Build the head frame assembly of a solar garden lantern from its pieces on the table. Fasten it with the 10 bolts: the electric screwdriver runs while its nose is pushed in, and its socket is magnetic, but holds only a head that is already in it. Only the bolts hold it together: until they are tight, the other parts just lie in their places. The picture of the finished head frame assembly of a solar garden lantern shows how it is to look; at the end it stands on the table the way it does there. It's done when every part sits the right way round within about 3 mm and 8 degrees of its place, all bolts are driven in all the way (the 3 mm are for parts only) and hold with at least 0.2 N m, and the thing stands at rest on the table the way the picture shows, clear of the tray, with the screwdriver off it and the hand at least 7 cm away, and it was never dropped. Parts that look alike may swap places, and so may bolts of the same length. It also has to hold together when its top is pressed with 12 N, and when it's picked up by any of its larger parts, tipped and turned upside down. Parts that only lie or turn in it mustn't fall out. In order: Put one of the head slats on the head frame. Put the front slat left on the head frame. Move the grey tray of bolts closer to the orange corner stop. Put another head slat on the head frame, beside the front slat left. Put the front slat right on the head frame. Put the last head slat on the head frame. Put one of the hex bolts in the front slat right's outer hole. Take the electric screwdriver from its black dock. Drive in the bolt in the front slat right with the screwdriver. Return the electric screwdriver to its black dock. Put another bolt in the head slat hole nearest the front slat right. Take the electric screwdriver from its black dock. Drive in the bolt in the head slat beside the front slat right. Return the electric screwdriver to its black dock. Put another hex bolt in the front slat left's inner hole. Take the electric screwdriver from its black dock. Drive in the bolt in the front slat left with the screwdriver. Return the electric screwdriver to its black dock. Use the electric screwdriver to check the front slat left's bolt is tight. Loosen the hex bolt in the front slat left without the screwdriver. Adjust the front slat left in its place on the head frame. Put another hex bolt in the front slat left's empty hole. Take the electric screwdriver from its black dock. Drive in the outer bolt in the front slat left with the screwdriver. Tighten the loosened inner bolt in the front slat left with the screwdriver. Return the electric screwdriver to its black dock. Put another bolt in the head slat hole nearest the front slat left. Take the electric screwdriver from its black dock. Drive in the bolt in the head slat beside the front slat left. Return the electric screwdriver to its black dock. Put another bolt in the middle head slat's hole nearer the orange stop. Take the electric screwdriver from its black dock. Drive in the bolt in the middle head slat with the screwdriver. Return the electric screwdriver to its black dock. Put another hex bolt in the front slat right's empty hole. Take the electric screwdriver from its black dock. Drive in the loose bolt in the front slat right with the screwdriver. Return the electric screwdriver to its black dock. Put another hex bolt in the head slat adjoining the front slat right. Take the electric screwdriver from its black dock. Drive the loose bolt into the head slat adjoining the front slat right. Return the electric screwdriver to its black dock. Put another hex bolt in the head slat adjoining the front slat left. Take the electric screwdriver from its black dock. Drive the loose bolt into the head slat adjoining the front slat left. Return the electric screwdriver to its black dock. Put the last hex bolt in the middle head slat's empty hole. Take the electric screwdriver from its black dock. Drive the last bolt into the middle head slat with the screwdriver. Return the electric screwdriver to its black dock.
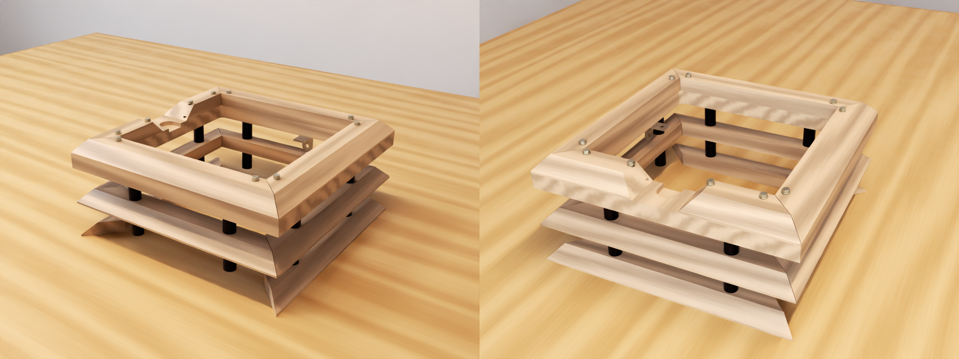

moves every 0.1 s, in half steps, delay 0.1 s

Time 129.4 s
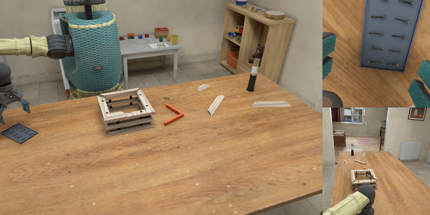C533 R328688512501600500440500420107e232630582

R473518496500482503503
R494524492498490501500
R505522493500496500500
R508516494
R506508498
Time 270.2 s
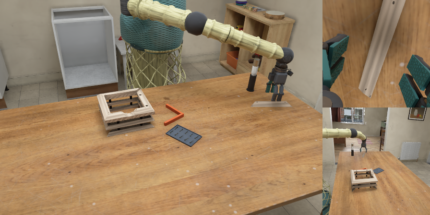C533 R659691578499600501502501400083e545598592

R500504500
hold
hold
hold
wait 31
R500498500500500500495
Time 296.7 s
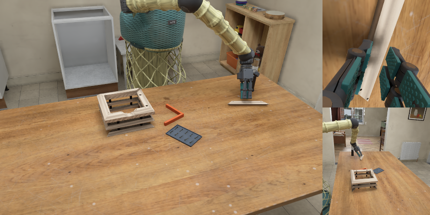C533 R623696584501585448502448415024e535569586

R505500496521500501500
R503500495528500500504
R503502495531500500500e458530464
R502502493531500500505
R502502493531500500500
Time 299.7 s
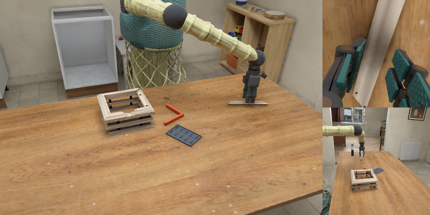C533 R625695578500600495502495400037e518583572

R501500514460500499500
R500502516458500498496e554452541
R500498513460500499500
R500500513466500499500
R499502511473500501497
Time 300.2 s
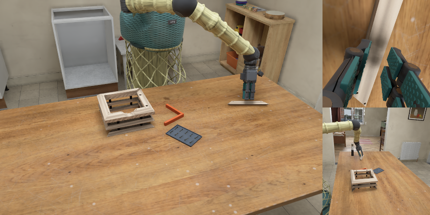C533 R625695581501592462502462408027e529571581

R499500506480500501500
R499500506487500500500
R500500503
hold
hold
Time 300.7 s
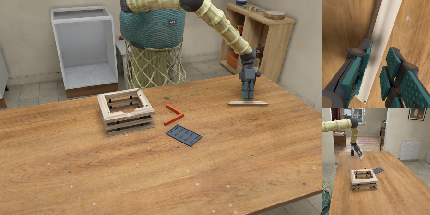C533 R625695583501585447502447415024e537568588

hold
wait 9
R500500500500500500504
R500500500506500501500e490508490
R499500498513500500500
R499500496520500499500
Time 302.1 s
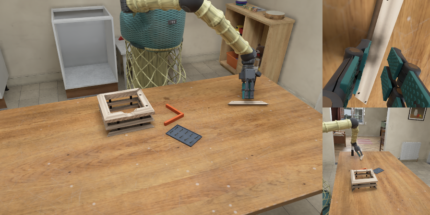C533 R625695583501587450502450413028e536568587

R501500494526500500505
R499502496530500502500e460528463
R499504496531500500504
R501504494531500500500
R499504496531498500504
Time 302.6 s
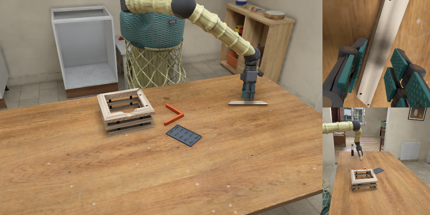C533 R625696582501596473502473404037e527574579

R501500494531500500500
R501502494528500500500e468546477
R499508496524500501503
R499512498518500501500
R502510499
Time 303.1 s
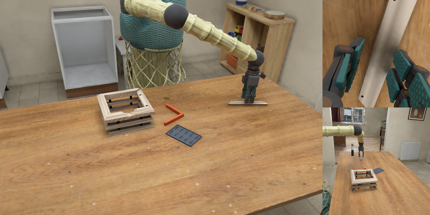C533 R625698580500600499503499400044e518586572

R501512502
R500510500
R499508496
R501510494
R501510494
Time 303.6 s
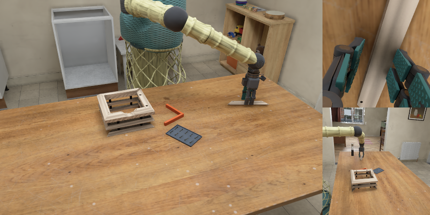C533 R625700580500600500503500400044e518588572

R502508496
R500506497
R499506498
hold
hold
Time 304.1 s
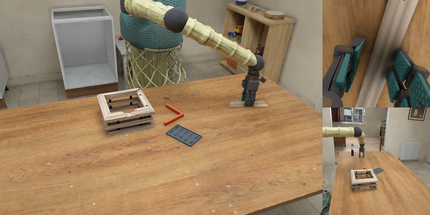C533 R625702579500600500503500400044e519589572

R502498499
R501492494
R501484494
R501474494e492490496
R500468500498500501503
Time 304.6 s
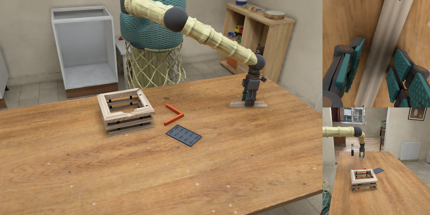C533 R625700578500600500503500400044e518588572

R498470501494500499500
R501478504487500500491
R499492508479500499500
R500500513469500500486e530458522
R499502514460500499500
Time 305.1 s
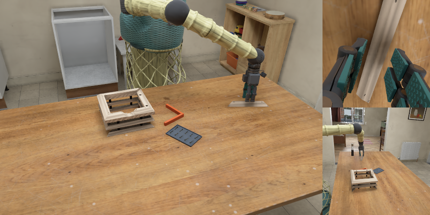C533 R625695579500599488503488401034e519580574

R500500516458500498496
R500502516460500499500
R500500513466500499500e547472542
R499500508472500500500
R498502507480500501496
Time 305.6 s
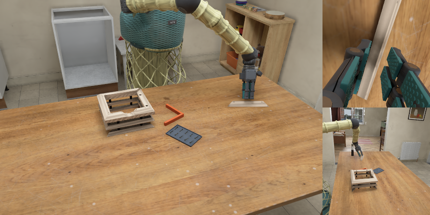C533 R625695582502589455502455411027e532569584

R501498507486500501500
R499500506491500502500
hold
hold
hold
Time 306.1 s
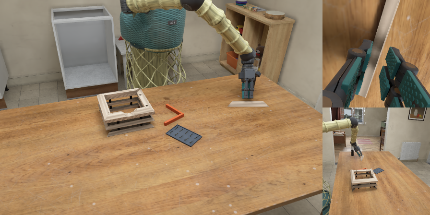C533 R625695583501585447503447415023e537567589

R500500500
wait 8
R500502500
R500504497
R502508496
R502512493
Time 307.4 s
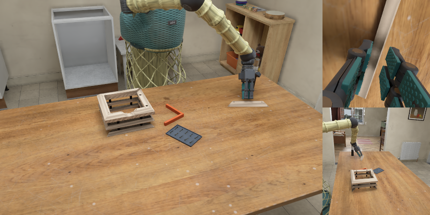C533 R625696583501585447503447415023e537568589

R502514490
R501514489e497514493
R499512493
R499510496
R500506497499500498500
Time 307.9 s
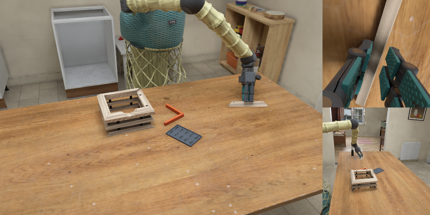C533 R625700581501585447503447415023e538571588

hold
R500500497500500500494
R502498496
R502496496500500500488
R502496496
